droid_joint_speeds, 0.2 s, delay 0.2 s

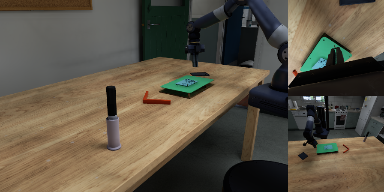R joints -12 49 65 6 76 26, 557 126 102, -20 6 -98, -28 -96 0, 6. Torso joints 430. Base. Camera -494 1226 417, 78 -53 -33, -57 -82 -1

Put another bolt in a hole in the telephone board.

[-0.26, 0.08, -0.13, -0.21, 0.19, -0.82, 0.96, 0.000, 0.000, 0.000, 0.00]
